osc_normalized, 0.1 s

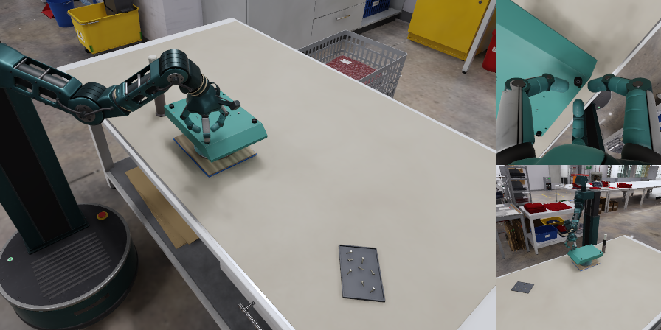R 456 458 157, 0 0 -100, 2 -100 0, 33, tips 0 -25 136, 21 12 136, -22 13 137. Base. Camera 1209 30 813, -59 45 -67, 60 80 1

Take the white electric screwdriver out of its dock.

[-0.002, 0.003, 0.022, 0.000, 0.000, 0.000, 0.55, 0.000, 0.000, 0.000, 0.000, 0.000, 0.000, 0.000, 0.000, 0.000, 0.000, 0.000, 0.000]
